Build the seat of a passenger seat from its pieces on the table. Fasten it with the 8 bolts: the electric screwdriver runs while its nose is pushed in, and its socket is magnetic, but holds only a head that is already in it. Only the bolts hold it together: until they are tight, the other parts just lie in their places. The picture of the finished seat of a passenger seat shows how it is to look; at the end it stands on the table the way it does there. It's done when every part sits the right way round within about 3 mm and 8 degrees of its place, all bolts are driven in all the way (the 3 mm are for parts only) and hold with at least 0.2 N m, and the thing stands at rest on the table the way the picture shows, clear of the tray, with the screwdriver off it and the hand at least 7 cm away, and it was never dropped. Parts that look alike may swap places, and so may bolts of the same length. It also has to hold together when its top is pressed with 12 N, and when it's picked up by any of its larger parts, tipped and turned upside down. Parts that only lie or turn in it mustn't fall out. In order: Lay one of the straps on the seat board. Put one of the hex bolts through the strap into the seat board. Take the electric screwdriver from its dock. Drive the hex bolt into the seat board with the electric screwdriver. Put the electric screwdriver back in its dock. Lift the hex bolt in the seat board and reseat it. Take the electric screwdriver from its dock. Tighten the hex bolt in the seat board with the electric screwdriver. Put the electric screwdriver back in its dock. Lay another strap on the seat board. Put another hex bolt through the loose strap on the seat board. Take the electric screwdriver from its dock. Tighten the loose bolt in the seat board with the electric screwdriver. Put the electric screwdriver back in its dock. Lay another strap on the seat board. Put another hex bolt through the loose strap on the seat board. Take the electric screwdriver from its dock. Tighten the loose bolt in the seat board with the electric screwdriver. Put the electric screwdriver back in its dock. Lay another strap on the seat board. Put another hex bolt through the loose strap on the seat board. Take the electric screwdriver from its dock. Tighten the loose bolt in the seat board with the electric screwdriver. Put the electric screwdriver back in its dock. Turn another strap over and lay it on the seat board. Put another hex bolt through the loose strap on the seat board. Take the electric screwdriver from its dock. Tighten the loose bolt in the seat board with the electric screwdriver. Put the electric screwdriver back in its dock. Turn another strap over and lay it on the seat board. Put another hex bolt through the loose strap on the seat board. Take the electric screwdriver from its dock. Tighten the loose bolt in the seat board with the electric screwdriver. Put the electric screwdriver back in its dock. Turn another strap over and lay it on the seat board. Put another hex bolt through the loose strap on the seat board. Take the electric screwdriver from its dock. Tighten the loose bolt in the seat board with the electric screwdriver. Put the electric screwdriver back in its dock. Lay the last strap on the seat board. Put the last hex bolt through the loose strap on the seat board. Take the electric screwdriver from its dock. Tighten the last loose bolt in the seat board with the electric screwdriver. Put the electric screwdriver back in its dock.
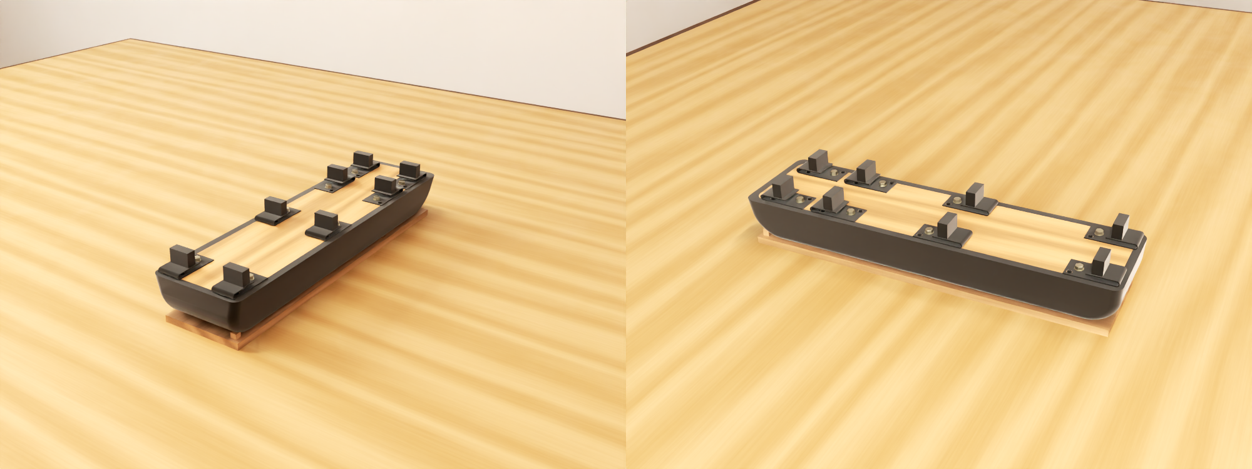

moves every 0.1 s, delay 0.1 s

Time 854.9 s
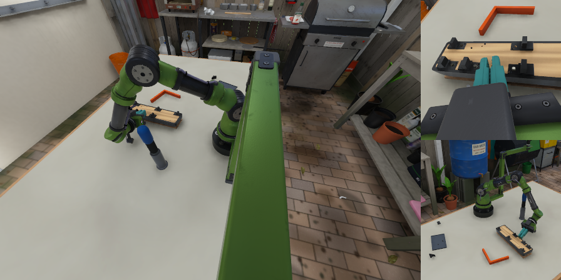C551 R414618392506534594600500493012e459538341

hold
hold
hold
R500501501
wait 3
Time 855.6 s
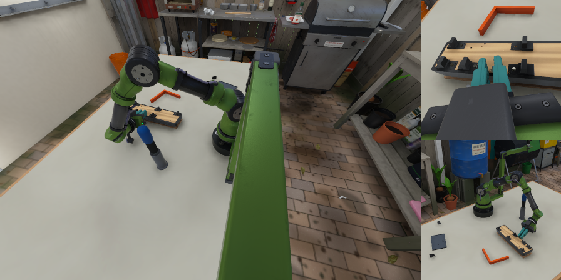C551 R414618393506534594600500493012e459538341

hold
hold
hold
hold
hold
hold
hold
R500500500500500500497
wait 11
R500500500500500500497
hold
hold
hold
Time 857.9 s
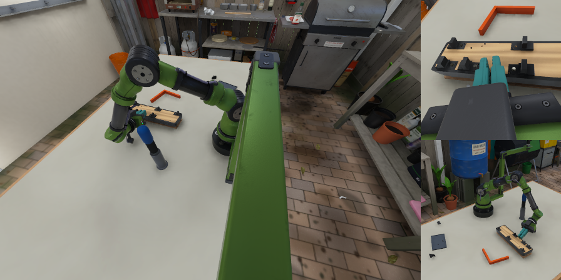C551 R414618393506534594600500493007e459538341

hold
hold
hold
hold
hold
